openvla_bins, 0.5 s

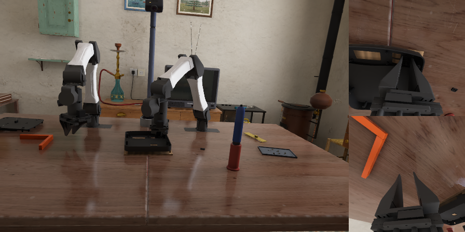R -450 70 1042, -6 97 23, 55 -16 82, 31. L -75 93 1146, -9 92 38, 99 5 9, 21. Camera 386, 7 -97 -23

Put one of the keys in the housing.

128 128 128 128 128 128 106 127 127 128 122 126 126 68
